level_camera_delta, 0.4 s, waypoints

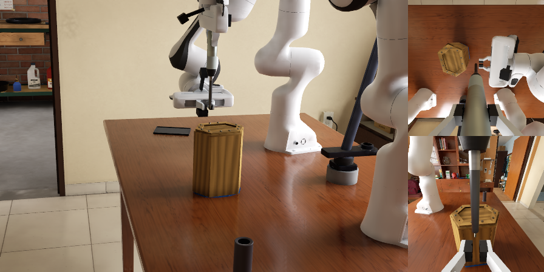R 24 395 1620, 25 9 -96, -97 0 -25, 9. L 31 186 1598, -1 100 0, -25 0 97, 31. Camera 626, 1 29 96, 100 -3 0

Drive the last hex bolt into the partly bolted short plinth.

R472504554500500500501 L523508480501499500490
